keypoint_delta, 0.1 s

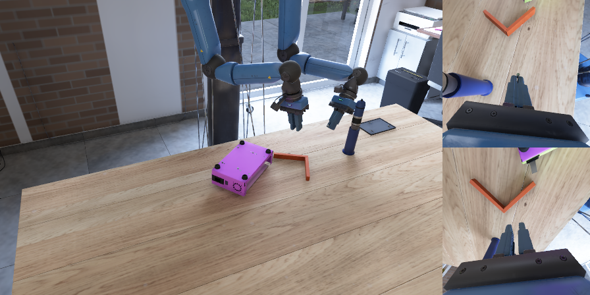R 285 653 1097, 23 97 2, -73 16 67, 14. L 456 711 1198, -44 80 -41, -47 19 86, 2. Base. Camera 1547, 0 56 83, 100 0 0

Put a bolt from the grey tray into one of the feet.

R530496509521490544523486546 L468503493477471477477475486 B500500500
